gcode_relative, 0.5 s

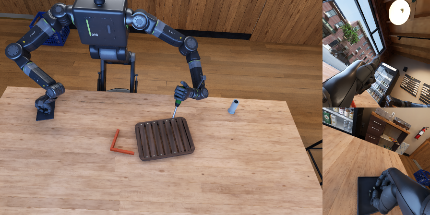R 436 -323 764, 20 -7 -98, -32 -95 0, 4, tips 17 33 107, 18 61 108, 7 44 74, -10 40 66, -21 39 59. L 379 420 988, -16 -96 21, -86 3 -51, 0, tips 65 -94 79, 22 -33 66, 5 -30 63, -11 -27 58, -27 -39 73. Base. Camera 1212 331 1881, -61 3 -79, -2 100 6

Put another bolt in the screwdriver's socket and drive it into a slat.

T1 G91 G1 X-1.0 Y0.6 Z-7.1 A0.0 B0.0 C0.0 S1.5
T1 M100 (thumb) 0.4 1.7 -0.3
T1 M100 (index) 0.4 -2.8 0.6
T2 G91 G1 X-0.3 Y0.2 Z12.0
